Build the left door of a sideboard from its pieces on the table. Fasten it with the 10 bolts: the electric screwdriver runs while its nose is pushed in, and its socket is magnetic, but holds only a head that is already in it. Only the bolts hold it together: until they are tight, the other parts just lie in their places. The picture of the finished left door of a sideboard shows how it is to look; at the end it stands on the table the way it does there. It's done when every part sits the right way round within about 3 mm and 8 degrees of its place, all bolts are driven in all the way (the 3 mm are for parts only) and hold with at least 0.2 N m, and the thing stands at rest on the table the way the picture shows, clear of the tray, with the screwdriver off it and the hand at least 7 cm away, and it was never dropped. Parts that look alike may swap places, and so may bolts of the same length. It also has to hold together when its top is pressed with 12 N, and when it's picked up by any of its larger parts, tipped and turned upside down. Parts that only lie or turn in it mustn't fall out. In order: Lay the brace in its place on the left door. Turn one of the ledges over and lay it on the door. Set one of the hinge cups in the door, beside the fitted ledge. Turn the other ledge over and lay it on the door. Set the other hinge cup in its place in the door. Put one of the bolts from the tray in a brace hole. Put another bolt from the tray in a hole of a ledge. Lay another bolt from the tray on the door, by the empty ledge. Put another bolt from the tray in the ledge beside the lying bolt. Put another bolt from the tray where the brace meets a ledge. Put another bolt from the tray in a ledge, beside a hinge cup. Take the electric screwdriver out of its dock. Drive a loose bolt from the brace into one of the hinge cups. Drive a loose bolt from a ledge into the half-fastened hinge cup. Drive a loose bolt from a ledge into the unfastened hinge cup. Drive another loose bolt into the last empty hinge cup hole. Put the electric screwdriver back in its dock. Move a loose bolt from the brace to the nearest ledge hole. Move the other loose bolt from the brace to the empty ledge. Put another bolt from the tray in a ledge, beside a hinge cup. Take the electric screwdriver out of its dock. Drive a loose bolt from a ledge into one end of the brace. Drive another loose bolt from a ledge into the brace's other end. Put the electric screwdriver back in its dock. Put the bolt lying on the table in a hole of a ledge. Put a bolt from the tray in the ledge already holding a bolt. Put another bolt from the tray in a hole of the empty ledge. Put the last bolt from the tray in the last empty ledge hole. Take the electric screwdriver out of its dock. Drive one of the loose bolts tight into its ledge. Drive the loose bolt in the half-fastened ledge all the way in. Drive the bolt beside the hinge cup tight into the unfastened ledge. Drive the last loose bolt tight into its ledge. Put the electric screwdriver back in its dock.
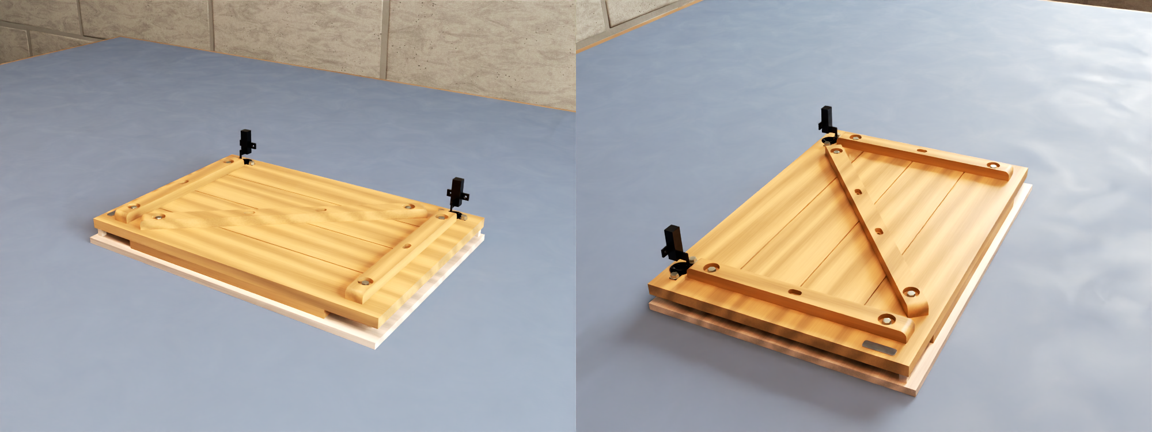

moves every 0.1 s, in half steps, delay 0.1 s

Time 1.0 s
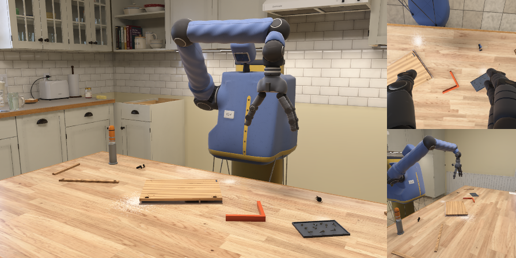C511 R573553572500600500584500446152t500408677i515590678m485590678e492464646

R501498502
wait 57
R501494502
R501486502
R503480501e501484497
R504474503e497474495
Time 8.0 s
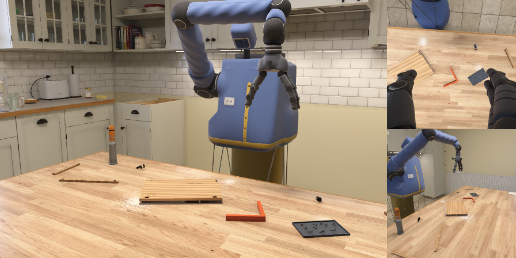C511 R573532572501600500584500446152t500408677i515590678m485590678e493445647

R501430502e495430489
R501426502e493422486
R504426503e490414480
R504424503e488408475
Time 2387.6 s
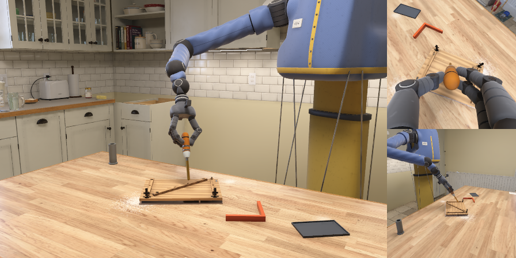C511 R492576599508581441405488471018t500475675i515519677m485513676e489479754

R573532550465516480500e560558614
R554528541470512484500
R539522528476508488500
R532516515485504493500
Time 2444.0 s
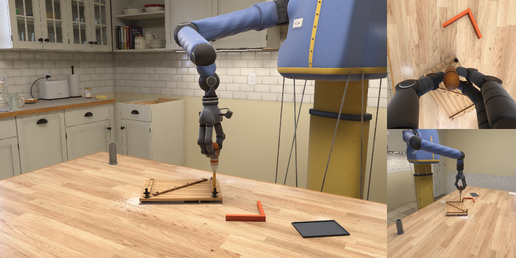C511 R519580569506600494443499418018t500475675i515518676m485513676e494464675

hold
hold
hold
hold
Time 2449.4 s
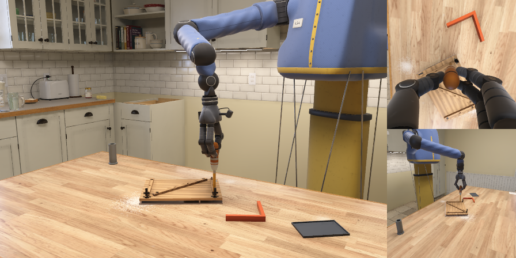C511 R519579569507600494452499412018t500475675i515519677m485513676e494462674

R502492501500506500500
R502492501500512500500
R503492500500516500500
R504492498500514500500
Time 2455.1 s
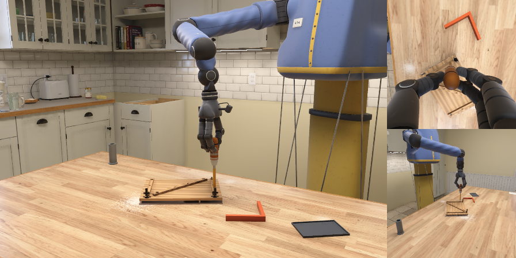C511 R519574569507600494445499416018t500475675i515519677m485513676e493458675

R503492500
hold
hold
hold
hold
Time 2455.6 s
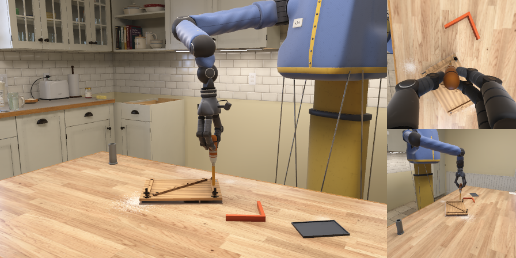C511 R518572569507600494445499416018t500475675i515519677m485513676e493457675

hold
hold
hold
Rm500493497
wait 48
R504496508497502500500e493498512
R503496522493508499500
R502496542487514500500
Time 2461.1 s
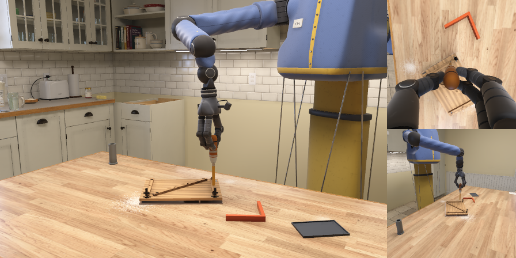C511 R518573570507600493444497417018t500475675i515519677m485513676e492457677

R500494561483520499500
R500496577478526495500e467514635
R501500585475528493500
R503502587474528494500e483530663
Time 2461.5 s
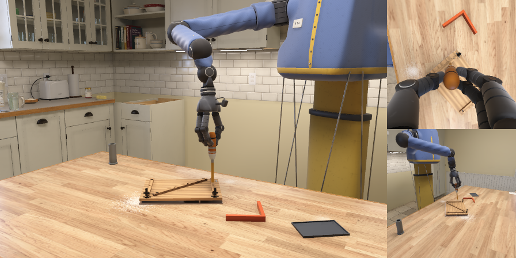C511 R518572584505597478431487429018t500475675i515519677m485513676e485460699

R506508586475528493500
R505506583475526490500
R504508585474526487500e517538672
R503508587474526487500
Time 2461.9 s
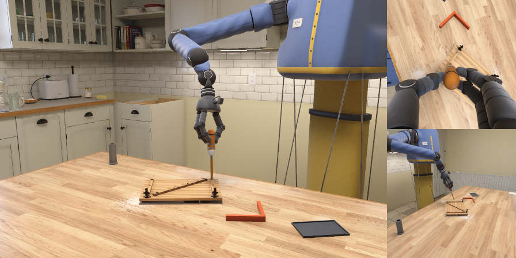C511 R518574603504591459417480448018t500475675i515519677m485513676e484467734

R503510587473524486500
R503512587471524485500e552528672
R501516588470526484500
R502522591467528481500
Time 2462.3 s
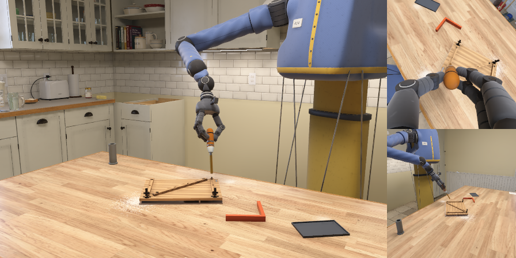C511 R518576621503581441407481469018t500475675i515519677m485513676e492474770

R500526587465526477500m500494498e575514647
R499530581465526477500
R502528565469522481500
R504522549476514486500
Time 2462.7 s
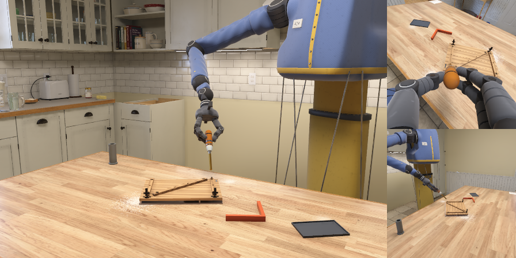C511 R518581637502566425401491490018t500475675i515519677m485513676e507477800

R504514534485508490500
R503510531
R503512522
R503518510
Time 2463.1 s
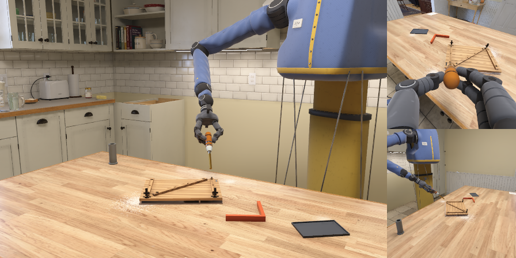C511 R518585647501557418400498498018t500475675i515519677m485513676e514478810

R503514500497500500500i500476489
hold
hold
hold
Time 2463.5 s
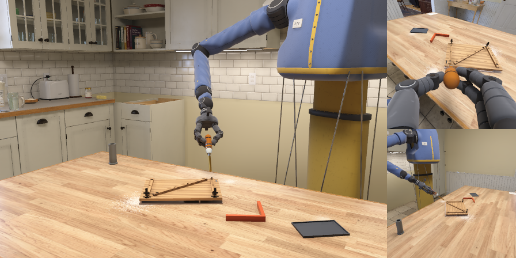C511 R518588648501556417400498498018t500475675i515519677m485513676e515480810

hold
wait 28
R502498494
R501504483500496503500
R501508473498492506500e487510474
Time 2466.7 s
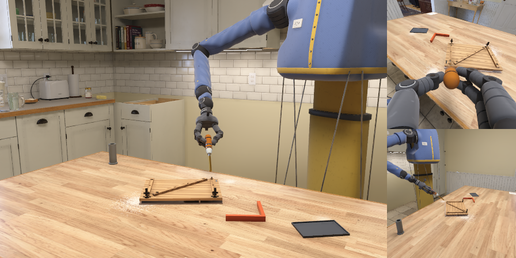C511 R518588647501557418400498498018t500475675i515519677m485513676e514480810

R501510467498492506500
R502510471498492506500
R502504484
hold
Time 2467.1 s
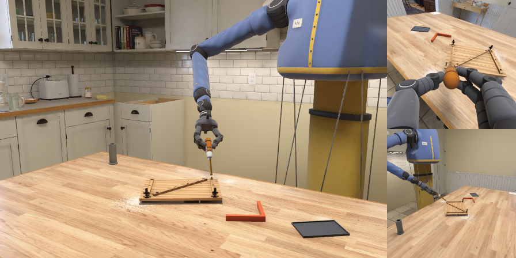C511 R518591642503556417400495493018t500475675i515519677m485513676e512483804

hold
hold
hold
hold
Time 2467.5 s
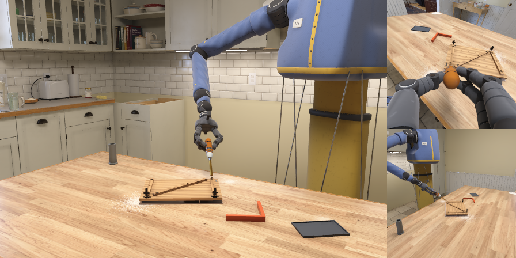C511 R518591641504556417401494491018t500475675i515519677m485513676e512483804

hold
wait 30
R502498494
R502500491
R502500491
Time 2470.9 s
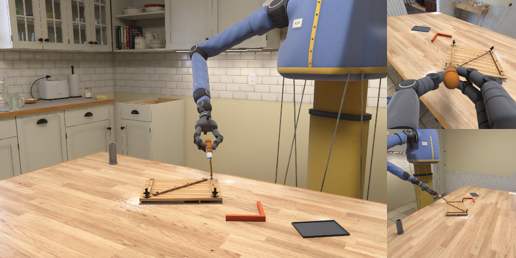C511 R518591640504556417401494491018t500475675i515519677m485513676e511484803

R502500494
R504498495
hold
R502498497
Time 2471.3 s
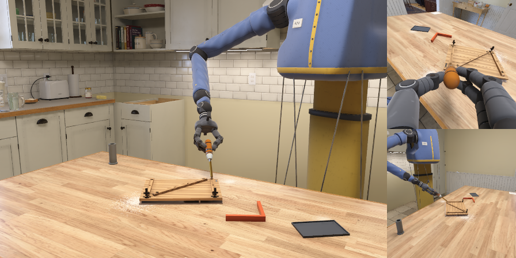C511 R518592639504556417401494491018t500475675i515519677m485513676e511484802

hold
R504500495
R504500495
R504500495
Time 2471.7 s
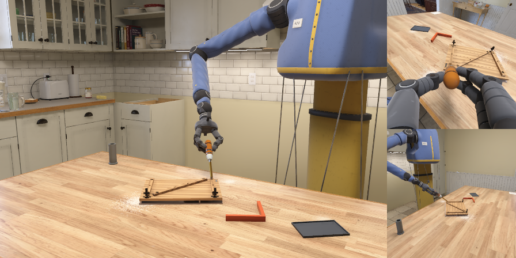C511 R518593638504556417401494491018t500475675i515519677m485513676e511485801

R503496500
hold
hold
hold
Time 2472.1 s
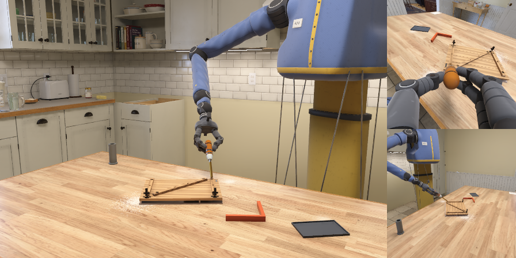C511 R518593638504556417401494491018t500475675i515519677m485513676e511485801

hold
hold
hold
hold
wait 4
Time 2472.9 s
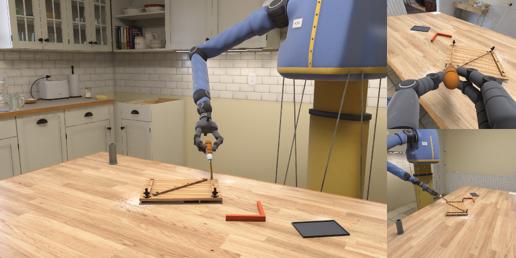C511 R518593638504556417401494491018t500475675i515519677m485513676e511485801

hold
hold
hold
hold
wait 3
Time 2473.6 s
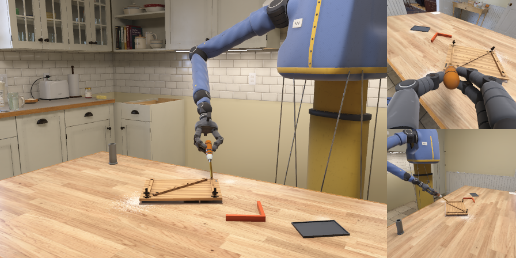C511 R518593638504556417401494491018t500475675i515519677m485513676e511485801

hold
hold
hold
hold
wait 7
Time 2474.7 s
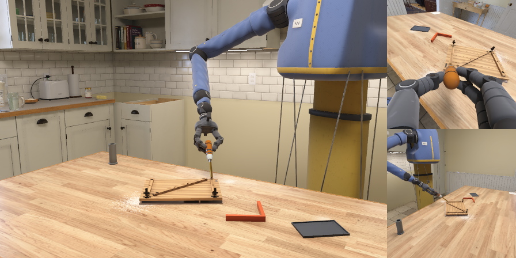C511 R518593638504556417401494491018t500475675i515519677m485513676e511485801

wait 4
R502492504
R501488511
R501484521
R501480531
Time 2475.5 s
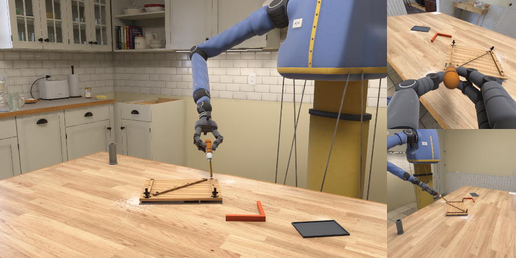C511 R518591640504556417401494491018t500475675i515519677m485513676e511484803

R500478536502500501500
R498478534
R500482523
R503490510
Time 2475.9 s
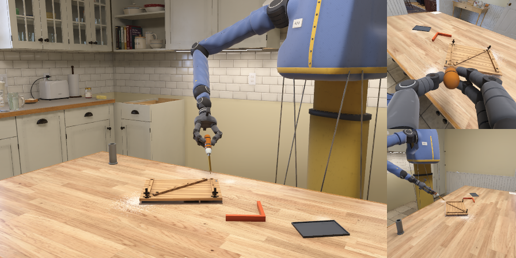C511 R517587647503556418401493492018t500475675i515519677m485513676e513479809

hold
hold
hold
hold
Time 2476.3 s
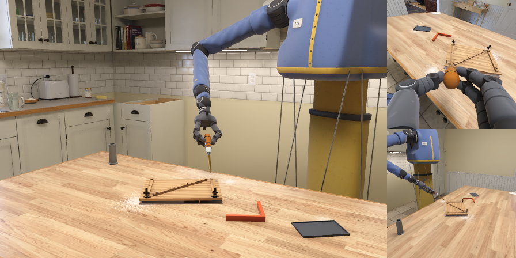C511 R517587648503556417401493491018t500475675i515519677m485513676e514478810

hold
hold
hold
hold
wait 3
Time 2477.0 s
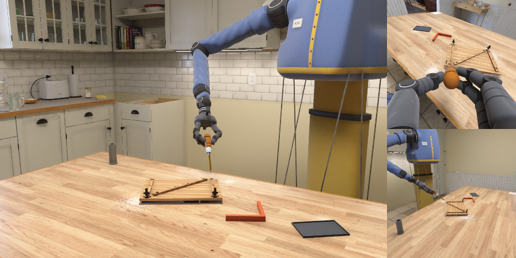C511 R517587648503556417401493491018t500475675i515519677m485513676e514478810

hold
hold
hold
hold
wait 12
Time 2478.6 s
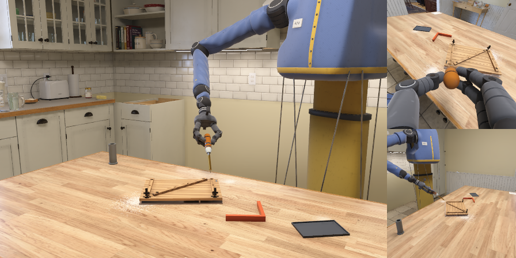C511 R517587648503556417401493491018t500475675i515519677m485513676e514478810

hold
hold
hold
hold
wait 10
